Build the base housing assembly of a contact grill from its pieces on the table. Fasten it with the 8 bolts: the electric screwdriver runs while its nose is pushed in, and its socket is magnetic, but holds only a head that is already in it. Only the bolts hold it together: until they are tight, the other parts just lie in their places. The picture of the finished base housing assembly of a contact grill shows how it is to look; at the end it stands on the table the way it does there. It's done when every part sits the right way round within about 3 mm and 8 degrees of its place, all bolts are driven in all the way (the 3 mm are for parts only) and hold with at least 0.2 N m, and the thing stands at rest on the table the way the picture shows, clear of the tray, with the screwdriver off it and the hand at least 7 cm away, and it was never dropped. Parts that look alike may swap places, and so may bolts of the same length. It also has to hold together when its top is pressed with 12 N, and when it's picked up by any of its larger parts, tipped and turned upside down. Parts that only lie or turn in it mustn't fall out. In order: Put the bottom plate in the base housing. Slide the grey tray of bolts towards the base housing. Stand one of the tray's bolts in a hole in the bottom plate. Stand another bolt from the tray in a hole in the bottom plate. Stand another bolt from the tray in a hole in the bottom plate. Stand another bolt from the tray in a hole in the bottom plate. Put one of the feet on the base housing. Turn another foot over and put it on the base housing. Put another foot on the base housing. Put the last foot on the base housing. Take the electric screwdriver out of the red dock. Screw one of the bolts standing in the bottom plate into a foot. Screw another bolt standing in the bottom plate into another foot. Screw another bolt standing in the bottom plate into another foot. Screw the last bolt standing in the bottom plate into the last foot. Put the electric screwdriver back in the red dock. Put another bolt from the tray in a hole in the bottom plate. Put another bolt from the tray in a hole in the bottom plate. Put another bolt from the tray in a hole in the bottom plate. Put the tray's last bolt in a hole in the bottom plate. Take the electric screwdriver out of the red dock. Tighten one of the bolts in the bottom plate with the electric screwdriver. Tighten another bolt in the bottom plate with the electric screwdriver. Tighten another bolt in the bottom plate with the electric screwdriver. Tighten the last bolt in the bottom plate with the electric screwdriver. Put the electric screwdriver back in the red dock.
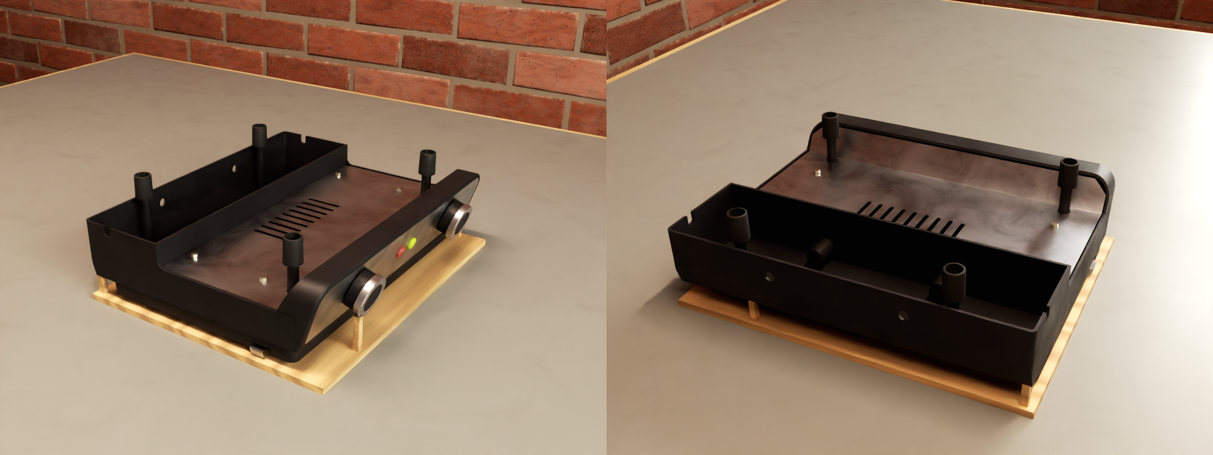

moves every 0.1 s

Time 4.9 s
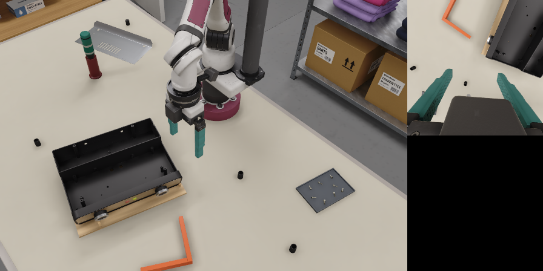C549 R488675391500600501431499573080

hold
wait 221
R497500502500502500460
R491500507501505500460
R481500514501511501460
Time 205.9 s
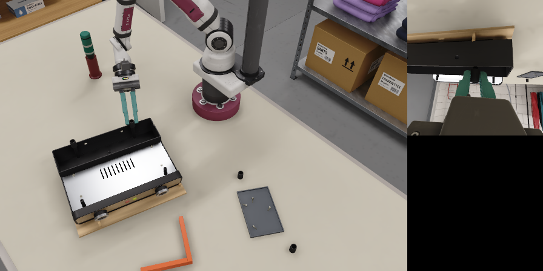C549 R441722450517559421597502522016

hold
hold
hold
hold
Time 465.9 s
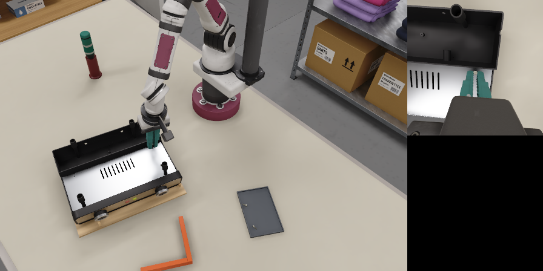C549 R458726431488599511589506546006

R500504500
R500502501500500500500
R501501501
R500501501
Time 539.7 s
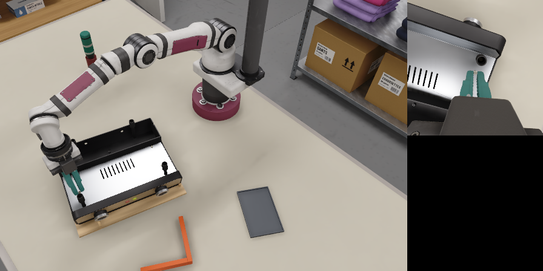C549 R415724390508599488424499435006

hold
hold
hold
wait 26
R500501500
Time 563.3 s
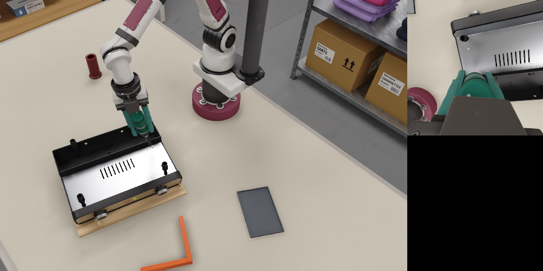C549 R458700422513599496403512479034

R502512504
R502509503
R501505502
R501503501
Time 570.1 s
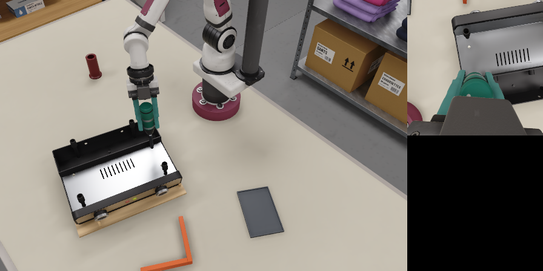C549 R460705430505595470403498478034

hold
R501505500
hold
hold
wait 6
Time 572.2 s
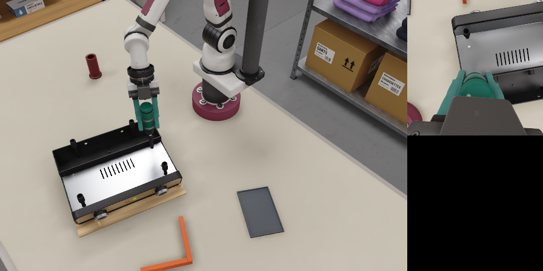C549 R460705430505595470403498478034

hold
hold
hold
hold
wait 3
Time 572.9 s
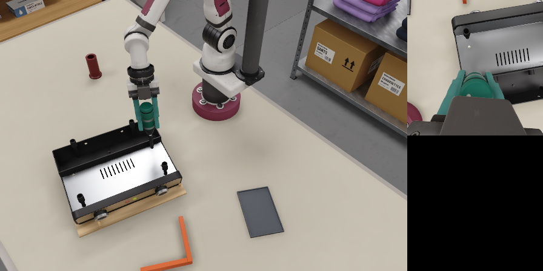C549 R460705430505595470403498478034

R500504499
R501497499502500501500
R502489498504500501500
R504481493506499502500
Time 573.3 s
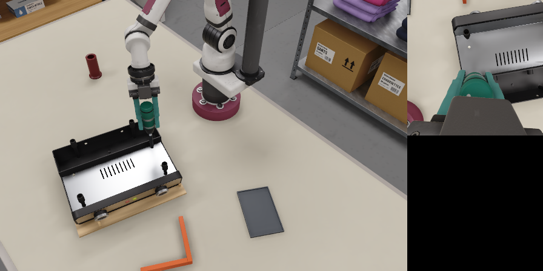C549 R461703430504596472403498478034

R506476484508499501500
R511480472510500502500
R515487462511500502500
R517491458510500502500
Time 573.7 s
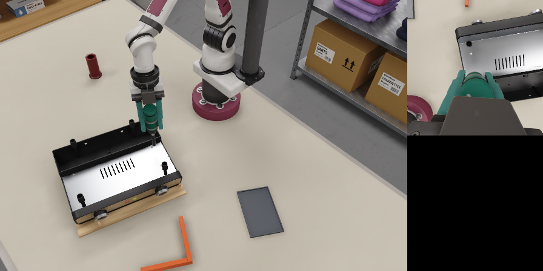C549 R465696420501599487403498477034

R515494460508500501500
R512500467506500501500
R509506476505500501500
R505510486
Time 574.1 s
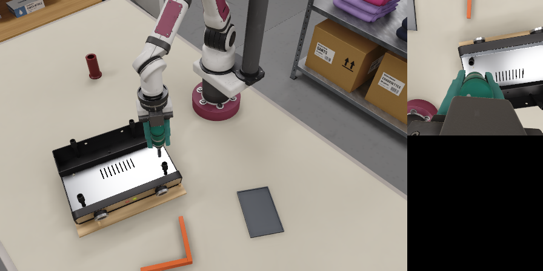C549 R470695407499600497403498477034

R502511494
R500507498
hold
hold
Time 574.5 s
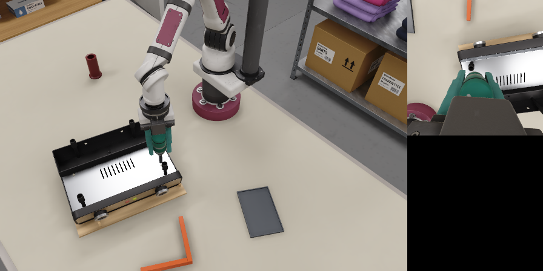C549 R471699404499600498403498477034

hold
R500500501
hold
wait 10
R499500503497500499500
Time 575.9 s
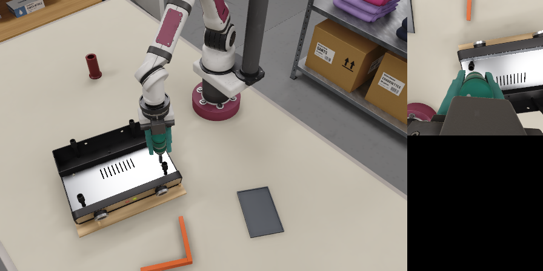C549 R471699404499600498403498477034

R498501507493500498500
R498502510490500497500
R498503512488500497500
R498503513488500498500
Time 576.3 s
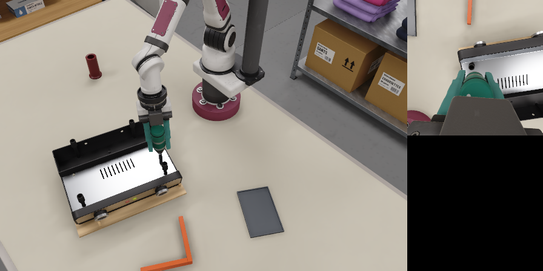C549 R470700409503598482403499477034

R498503513488500498500
R498502509492500498500
R499501506495500499500
R500502503
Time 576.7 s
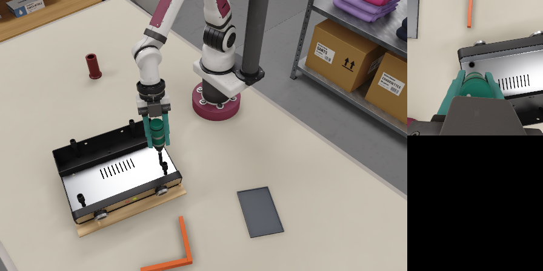C549 R469701413505596471403498477034

R500503501
R500502499
hold
R500500499
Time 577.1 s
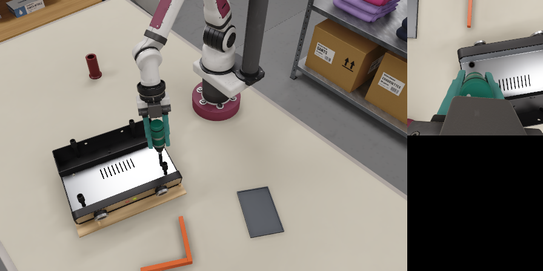C549 R469702412505596471403498477034

R501500498
R503501495504496501500
R504501492508492503500
R505502490510489503500
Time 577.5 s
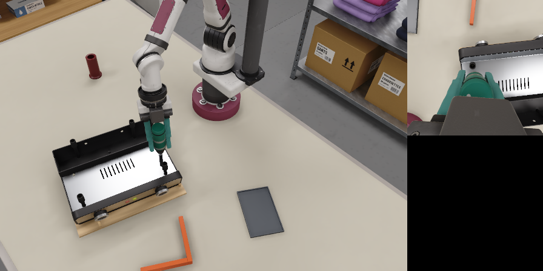C549 R470703410504598480405498470034

R505503490511488503500
R505503491511487502500
R505503492511486502500
R504502494507484499500
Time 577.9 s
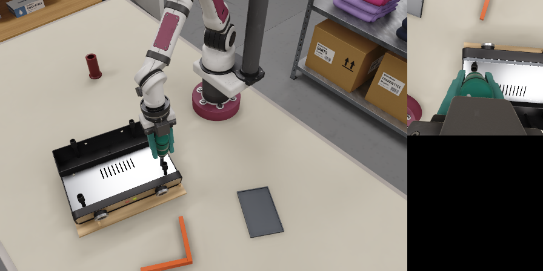C549 R472704407503600498412501452034

R503500498503483497500
R502499501501482495500
R501499501501484495500
R500500500500496499500
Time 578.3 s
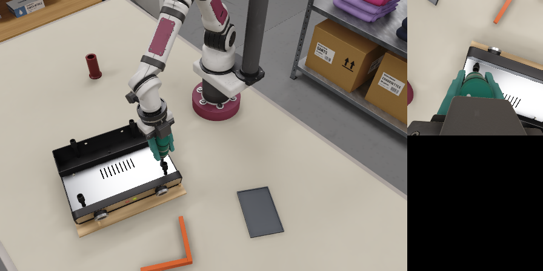C549 R473704407509600502426508434034

R499500499498510502500
R499499499497517504500
R499499499497519504500
R499499499498518504500
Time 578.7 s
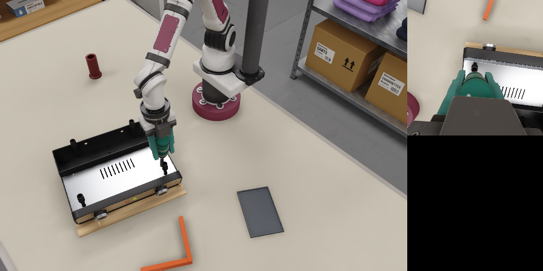C549 R472704407503600497412501452034

R499500499498515503500
R498498503495505499500
R497497508491495495500
R496497511489490494500
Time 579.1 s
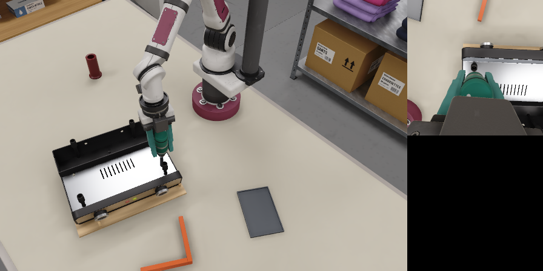C549 R471704409505599488410500456034

R497497511489488494500
R497498511490487495500
R497499510490490495500
R497499505494500498500
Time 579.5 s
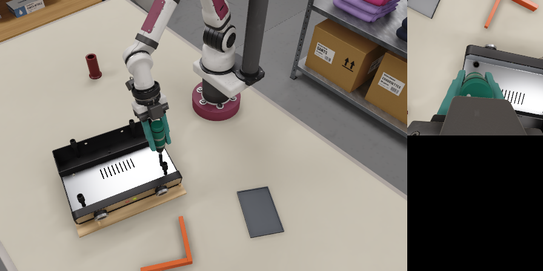C549 R470703413515596475418499444034

R498500501497510499500
R499500499500510500500
hold
hold
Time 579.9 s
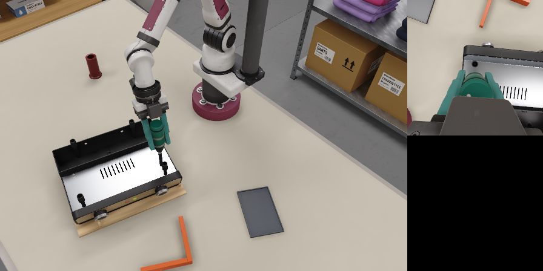C549 R470703413513596474412499452034

hold
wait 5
R500501500
R500503500
R500504500
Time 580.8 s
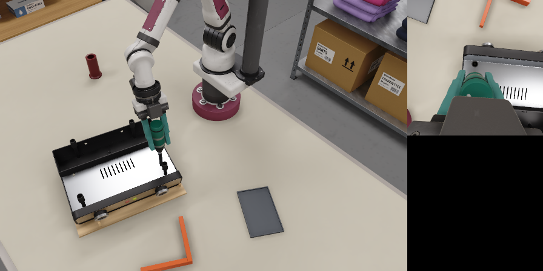C549 R470703413513596474412499452034

R500504500
R500504500
R500504500
R500504500
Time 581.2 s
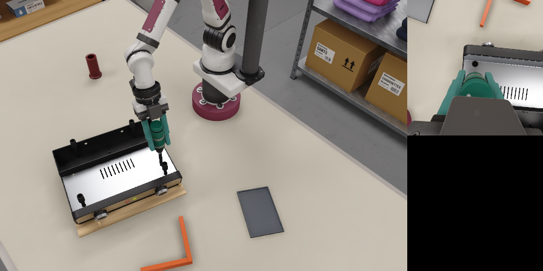C549 R469704413513596474412499452034

R500505499
hold
R500505500
R500505500
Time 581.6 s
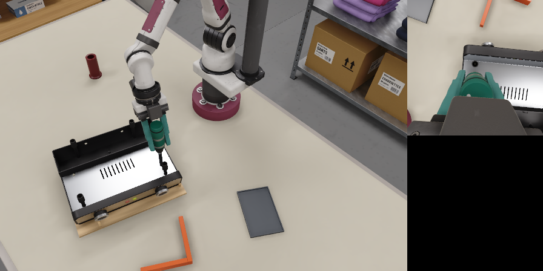C549 R469704413513596474412499452034

hold
R500506499
hold
R500506500499500501500
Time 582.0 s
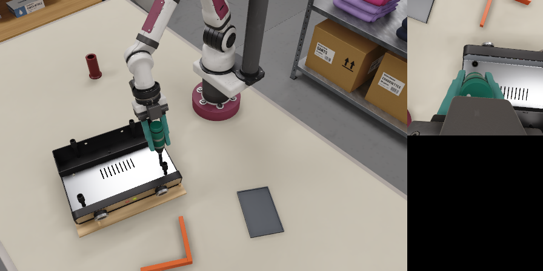C549 R469704413513596474412499452034

R500505500
hold
R500505499
hold
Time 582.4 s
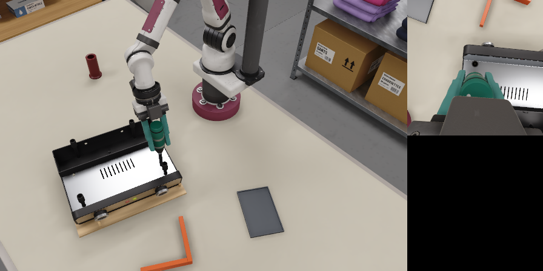C549 R469704413513596474412499453034

hold
hold
hold
hold
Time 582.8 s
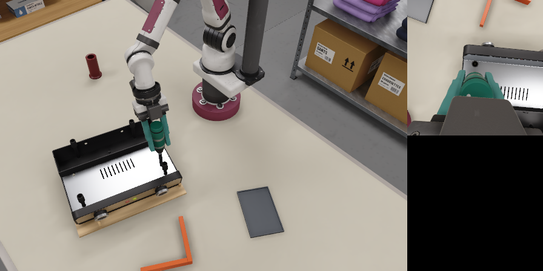C549 R469704413513596474412499453034

R499505499
R499505498
hold
hold
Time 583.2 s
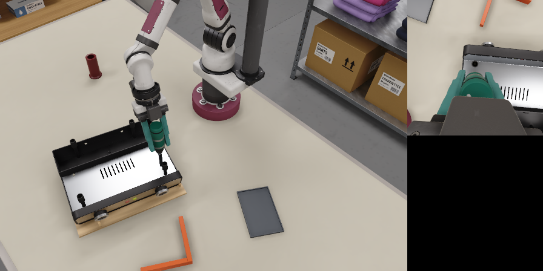C549 R469704413513596474412500453034

hold
R499505499
hold
hold
